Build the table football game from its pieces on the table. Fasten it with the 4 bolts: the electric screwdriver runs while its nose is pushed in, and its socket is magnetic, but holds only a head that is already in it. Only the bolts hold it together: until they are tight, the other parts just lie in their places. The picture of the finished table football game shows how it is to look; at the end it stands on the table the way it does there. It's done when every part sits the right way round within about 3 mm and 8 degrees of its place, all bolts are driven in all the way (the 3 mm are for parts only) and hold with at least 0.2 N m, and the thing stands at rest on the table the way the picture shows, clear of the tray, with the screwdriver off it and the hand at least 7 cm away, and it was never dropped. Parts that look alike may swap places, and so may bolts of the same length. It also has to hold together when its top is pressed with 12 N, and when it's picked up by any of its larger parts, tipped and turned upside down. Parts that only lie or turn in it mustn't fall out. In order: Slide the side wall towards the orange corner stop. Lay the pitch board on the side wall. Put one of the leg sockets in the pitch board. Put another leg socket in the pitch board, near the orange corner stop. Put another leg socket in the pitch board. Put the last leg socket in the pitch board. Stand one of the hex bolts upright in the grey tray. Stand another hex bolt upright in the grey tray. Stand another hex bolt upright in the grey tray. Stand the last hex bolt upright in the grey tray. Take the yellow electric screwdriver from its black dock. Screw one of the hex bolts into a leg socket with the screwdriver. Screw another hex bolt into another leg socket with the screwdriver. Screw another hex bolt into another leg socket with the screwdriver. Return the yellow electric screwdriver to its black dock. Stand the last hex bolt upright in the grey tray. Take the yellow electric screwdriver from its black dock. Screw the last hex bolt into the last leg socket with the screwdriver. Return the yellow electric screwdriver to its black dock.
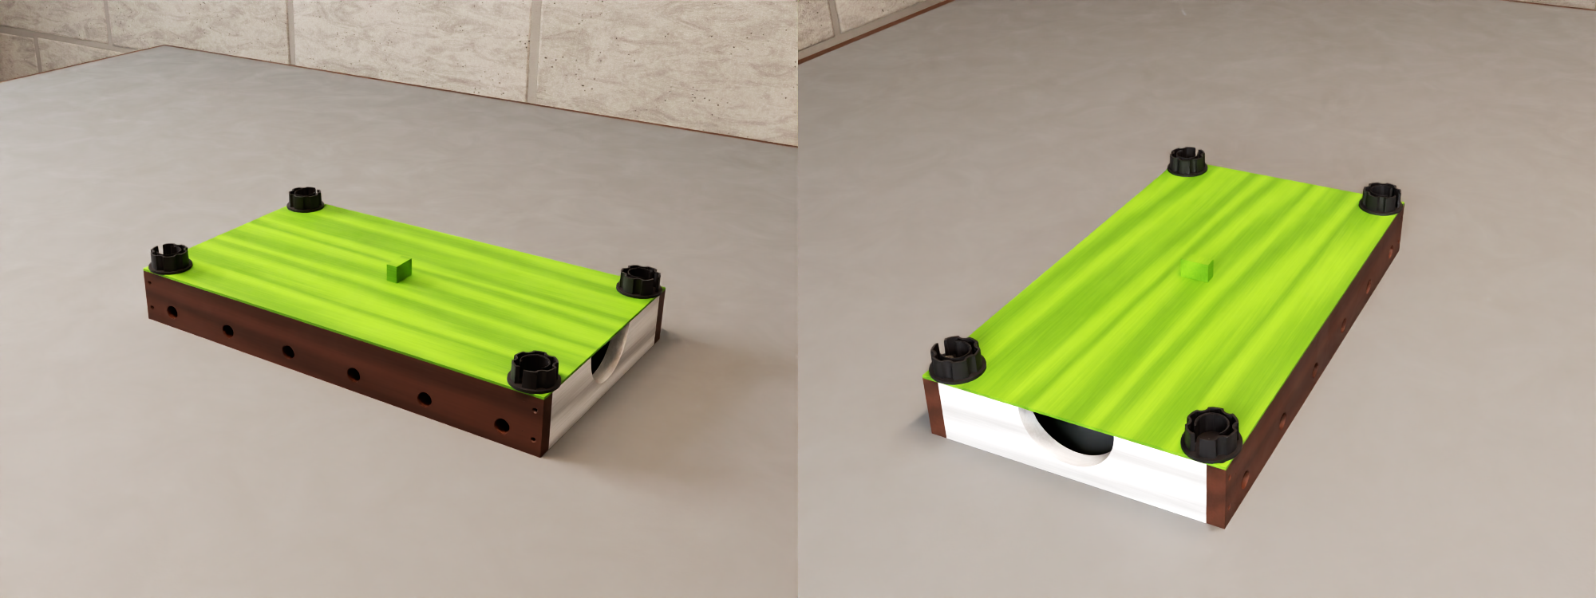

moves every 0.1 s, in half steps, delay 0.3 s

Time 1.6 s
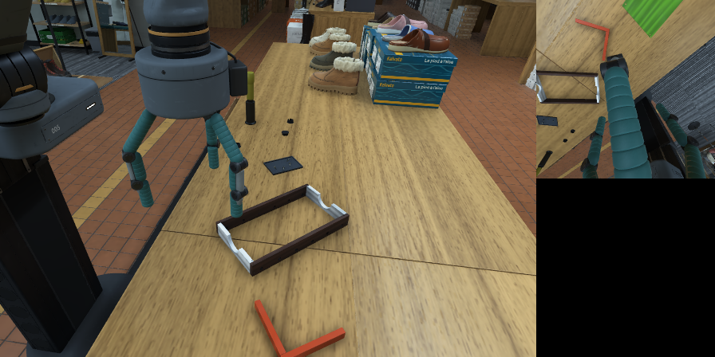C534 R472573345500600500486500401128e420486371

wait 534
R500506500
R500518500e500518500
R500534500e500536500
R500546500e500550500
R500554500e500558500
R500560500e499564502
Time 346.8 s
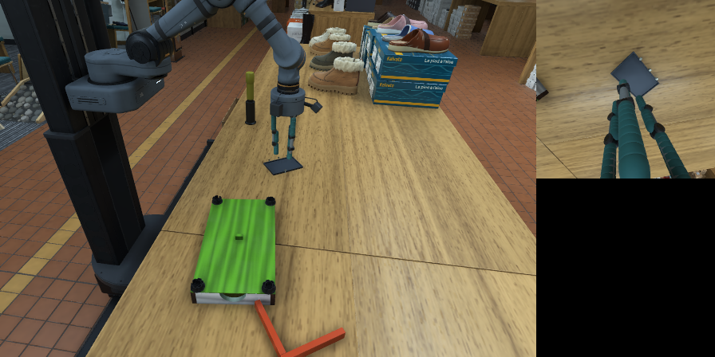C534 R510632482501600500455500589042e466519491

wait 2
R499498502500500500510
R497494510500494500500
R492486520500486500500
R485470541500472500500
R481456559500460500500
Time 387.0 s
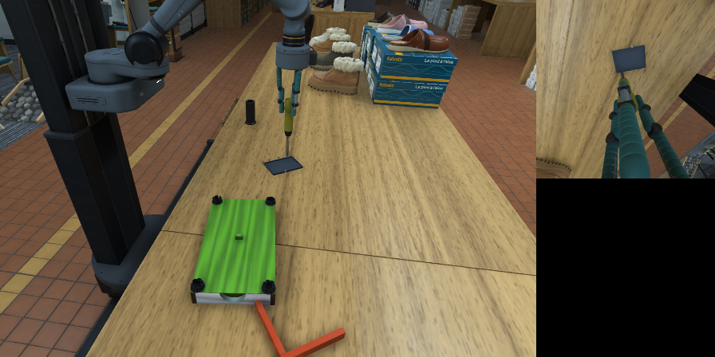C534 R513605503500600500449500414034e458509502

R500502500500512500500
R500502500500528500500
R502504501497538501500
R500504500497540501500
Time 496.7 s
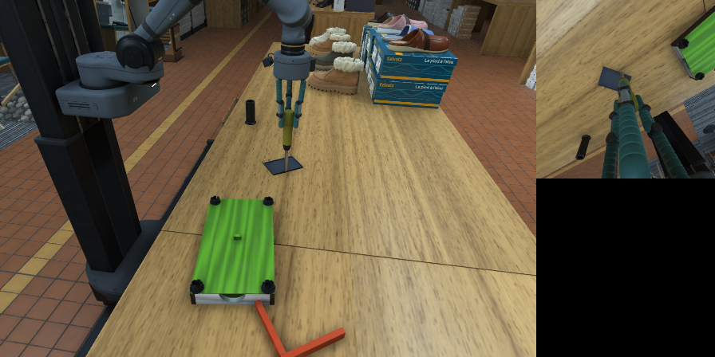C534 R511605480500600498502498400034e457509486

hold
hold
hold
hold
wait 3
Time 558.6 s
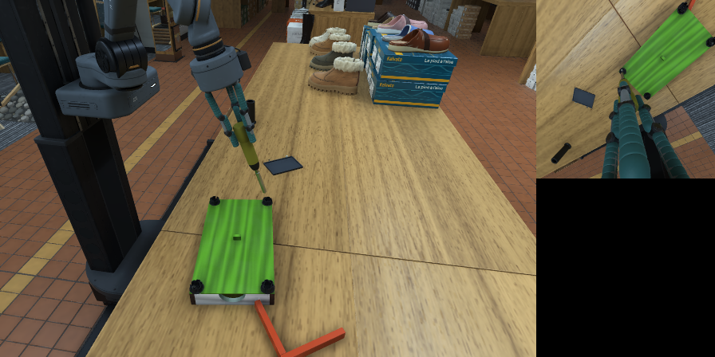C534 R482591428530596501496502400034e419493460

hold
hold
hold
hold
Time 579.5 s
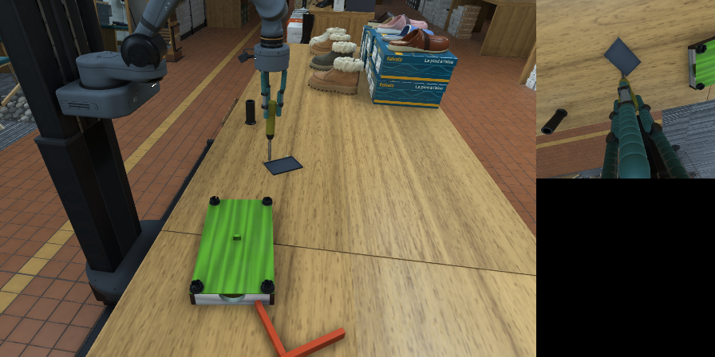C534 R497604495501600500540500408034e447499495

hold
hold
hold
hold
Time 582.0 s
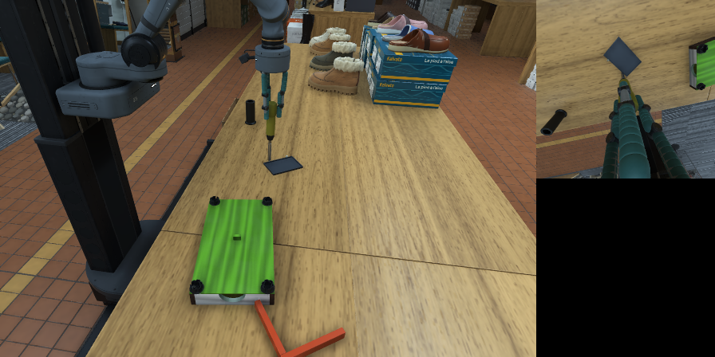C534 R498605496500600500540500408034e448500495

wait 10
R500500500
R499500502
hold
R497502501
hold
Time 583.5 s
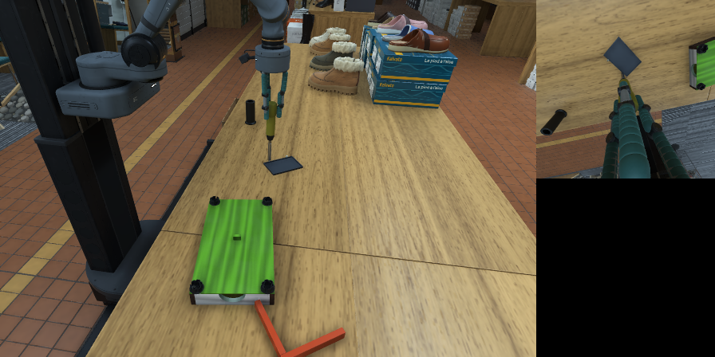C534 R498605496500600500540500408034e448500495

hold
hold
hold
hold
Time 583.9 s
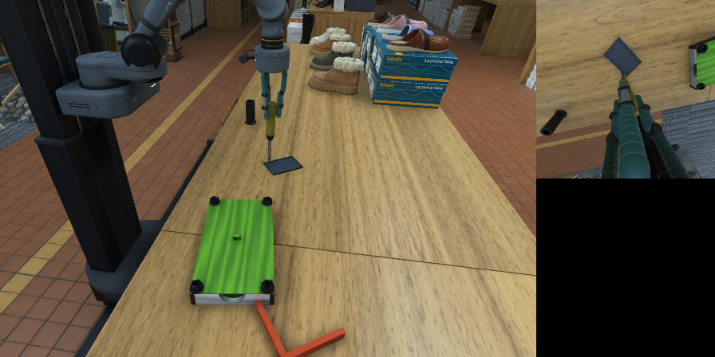C534 R497605496501600499540499408034e447500496

hold
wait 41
R500498500
R500492500
R499486502
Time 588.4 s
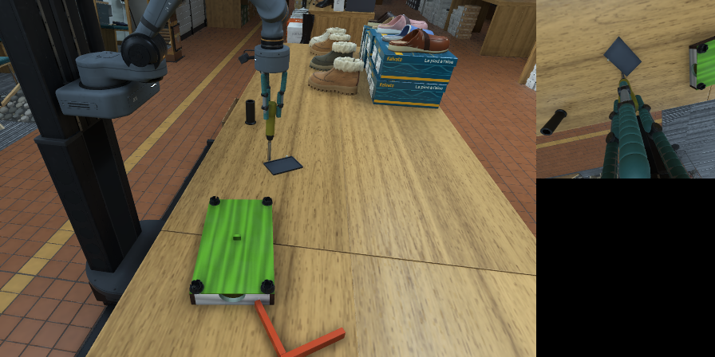C534 R497605496501600500540499408034e447500495

R501482503
R502482501
R501482498
R501480496
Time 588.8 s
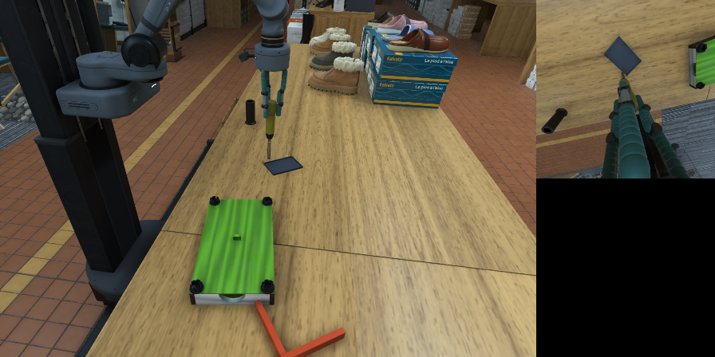C534 R497604496500600500540500408034e447500495

R499476496
R491474482500504500500
R479472460500508500500
R467474437500512500500
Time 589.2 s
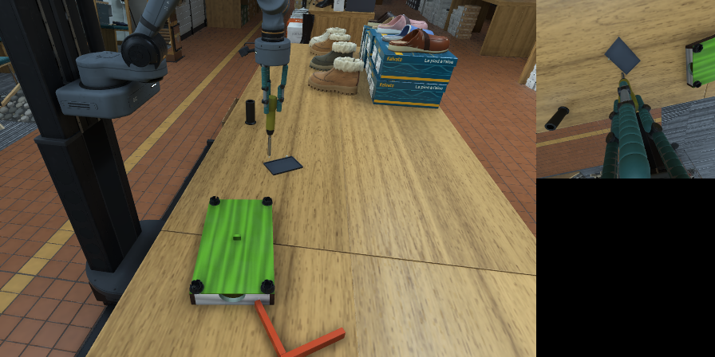C534 R498600496500600500540500408034e446499495

R458480420501514498500
R454482414500514500500
R449480415500514500500
R447478416497514501500
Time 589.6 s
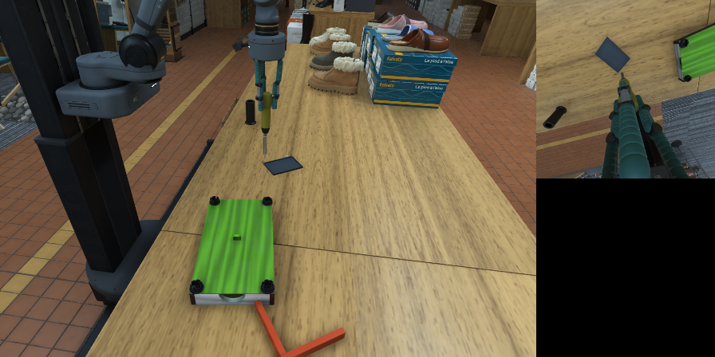C534 R493595486501600500534499406034e440496491

R446480418497516501500
R451482422500516500500
R456484421500514500500
R455486417500514500500
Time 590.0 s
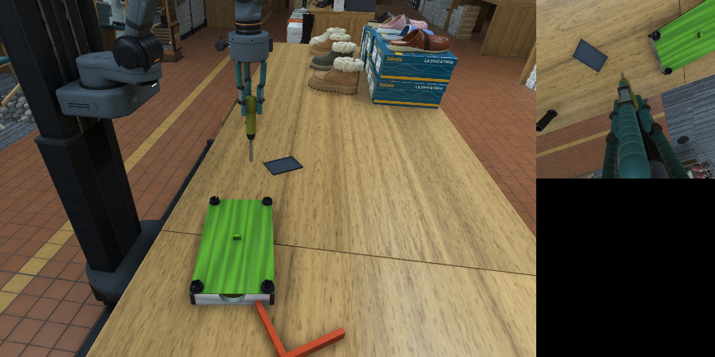C534 R481591468501600499524499403034e430492482

R450490411497516501500
R448494410498516499500
R449498415498514499500
R456502426500512500500
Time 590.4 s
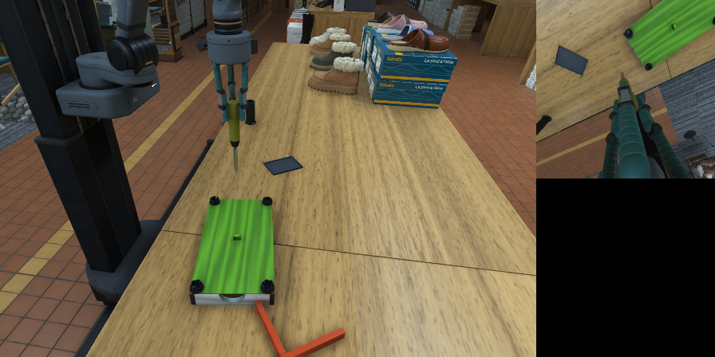C534 R471588450502600499512499401034e422491475

R466508441499510502500
R478514462497508501500
R491520482
R497518497
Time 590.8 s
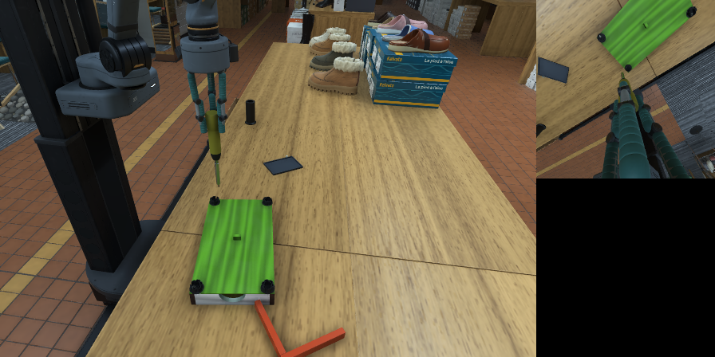C534 R461588433502600499502499400034e417491467

hold
R500500500
hold
hold
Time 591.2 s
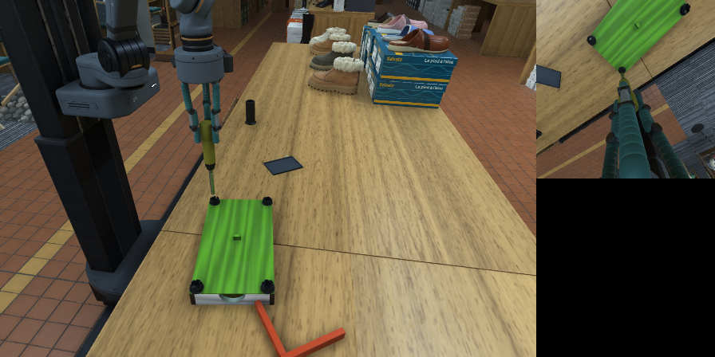C534 R459592429501600498500498400034e417492463

hold
hold
hold
hold
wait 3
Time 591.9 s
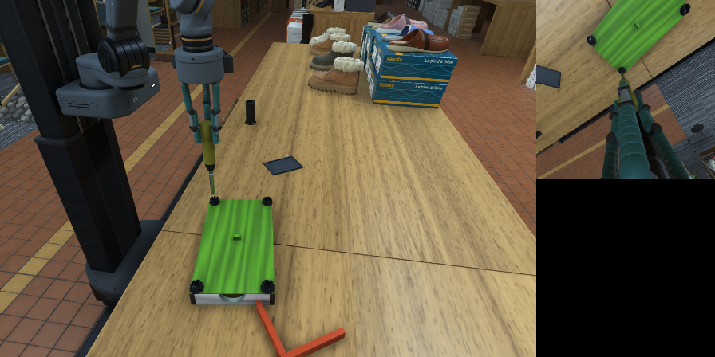C534 R459592429501600498500498400034e417492463

hold
hold
hold
hold
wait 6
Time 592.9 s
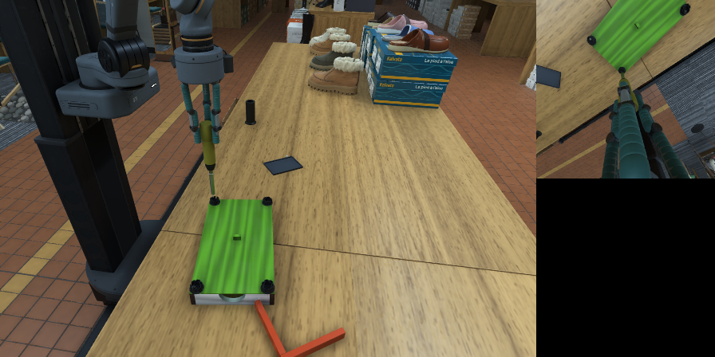C534 R459592429501600498500498400034e417492463

hold
hold
hold
hold
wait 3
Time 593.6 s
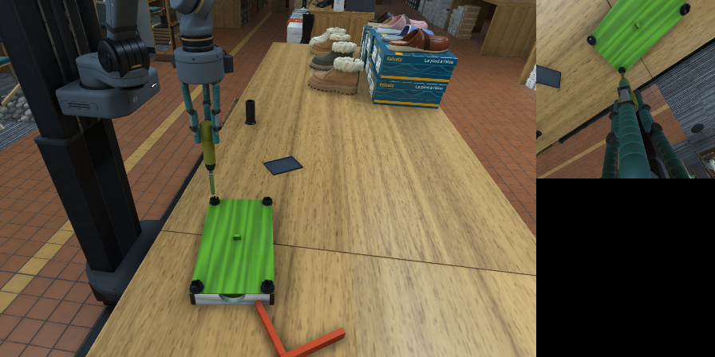C534 R459592429501600498500498400034e417492463

hold
hold
hold
hold
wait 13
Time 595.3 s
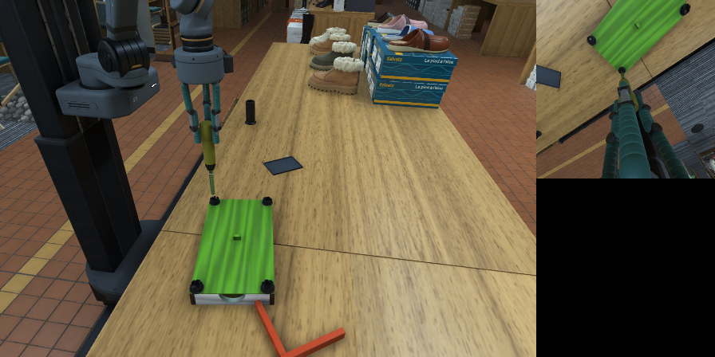C534 R459592429501600498500498400034e417492463

hold
hold
hold
hold
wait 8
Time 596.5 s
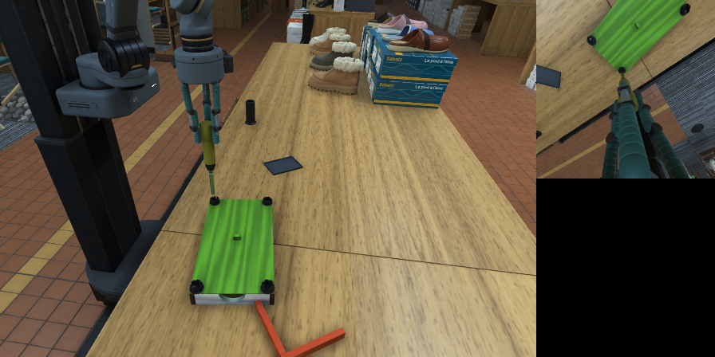C534 R459592429501600498500498400034e417492463

hold
hold
hold
hold
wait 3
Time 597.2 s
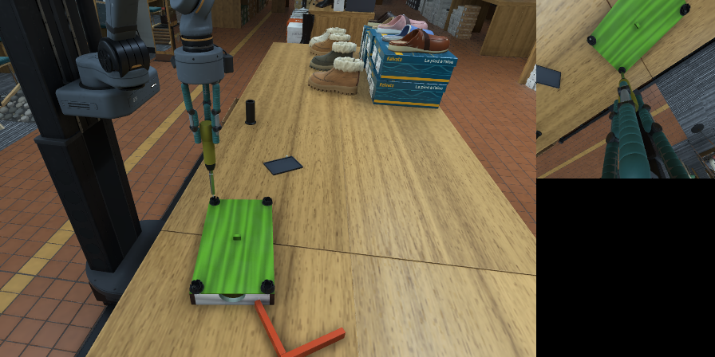C534 R459592429501600498500498400034e417492463

hold
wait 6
R502502501
R504506501
R505510504
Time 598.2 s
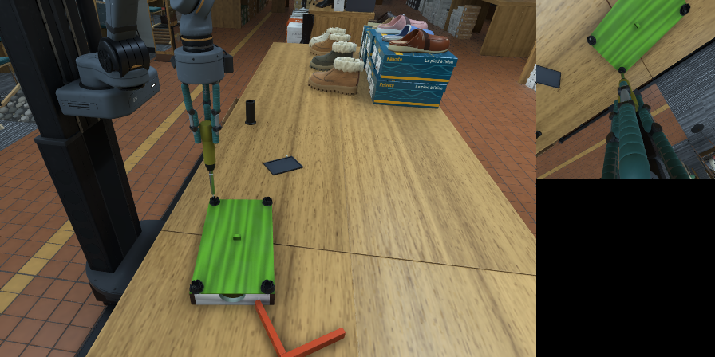C534 R459592429501600498500498400034e417492463

R505508504
R501506503
hold
R498500499
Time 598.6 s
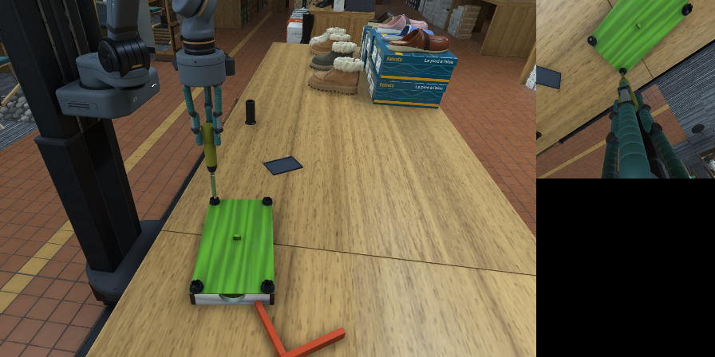C534 R460594429501600498500498400034e418492463

hold
hold
hold
hold
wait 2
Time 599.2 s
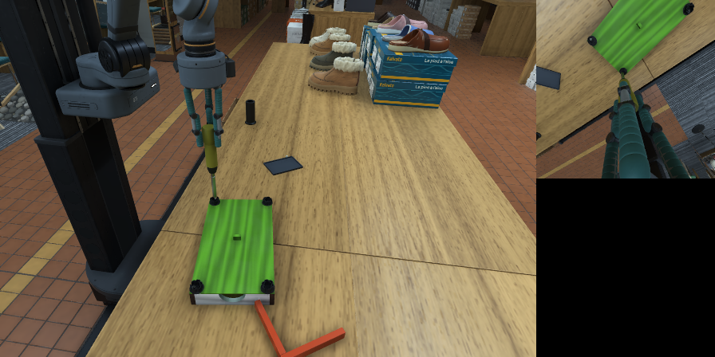C534 R460595429501600498500498400034e419492463

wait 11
R501498498502500501500
hold
hold
R500498500
hold
hold
hold
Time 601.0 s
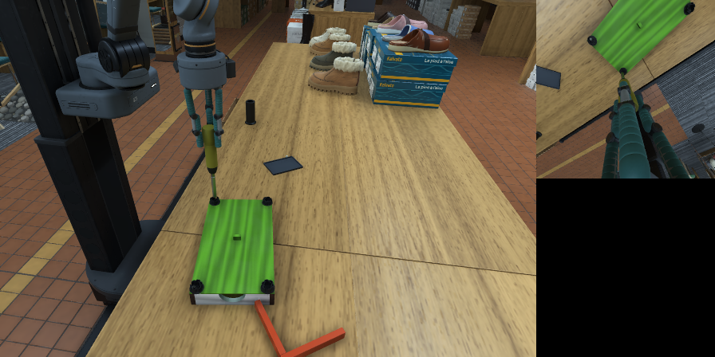C534 R460595429501600499500499400034e419492462

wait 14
R497498501498500499500
hold
hold
hold
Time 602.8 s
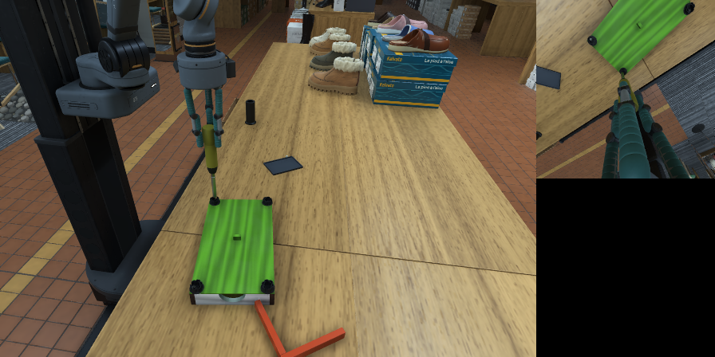C534 R460595429501600499500499400034e419492462

hold
hold
hold
hold
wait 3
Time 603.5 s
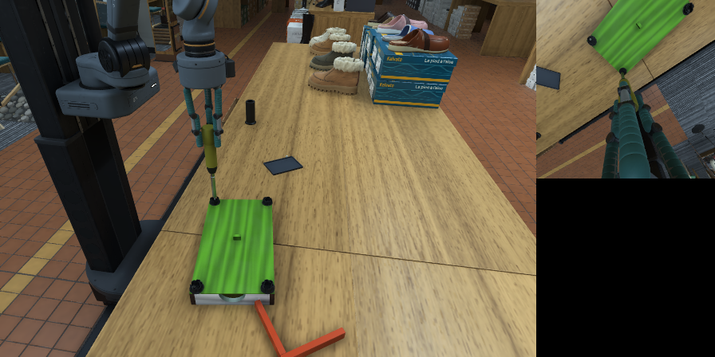C534 R460595429501600498500498400034e419492463

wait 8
R500502500
R500504500
R497504501
hold
R497498501
hold
hold
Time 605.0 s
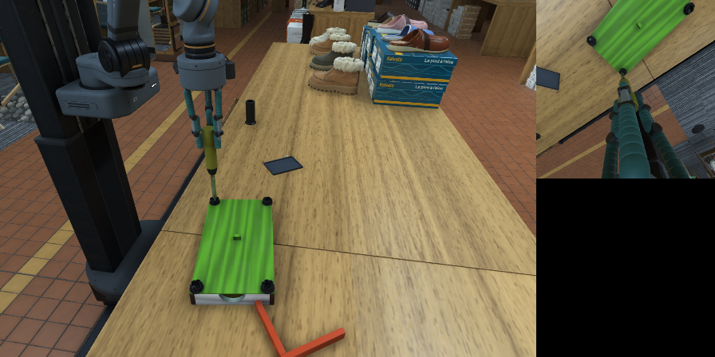C534 R460596429501600498500498400034e419492462

R500500500
R500502500
R500502500
hold
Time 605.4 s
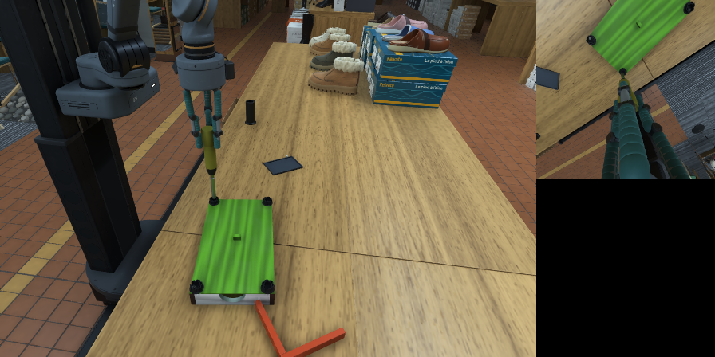C534 R460596429501600498500498400034e419492462

R499500502
hold
hold
hold
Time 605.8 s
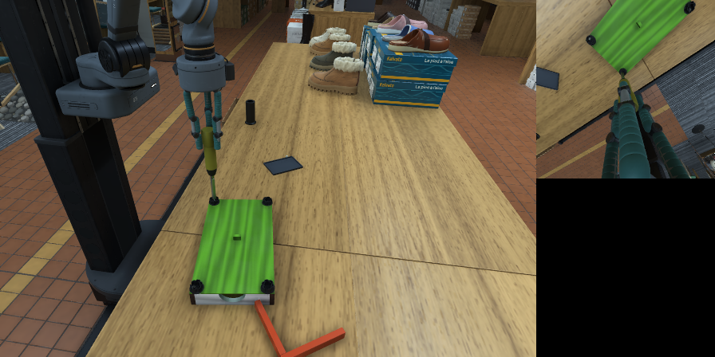C534 R460596429501600498500498400034e419492462

hold
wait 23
R498498499
R496498501
hold
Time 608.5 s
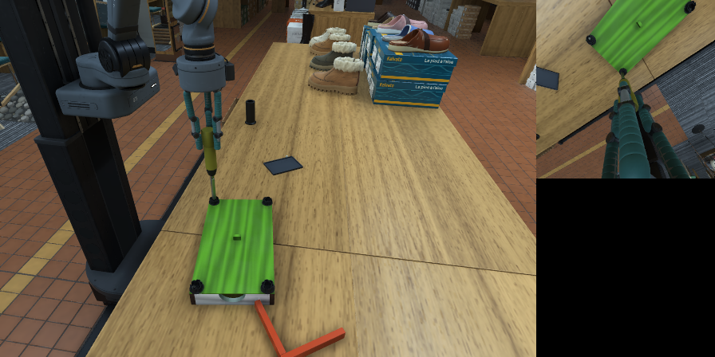C534 R460597429501600498500498400034e419492462

hold
hold
hold
hold
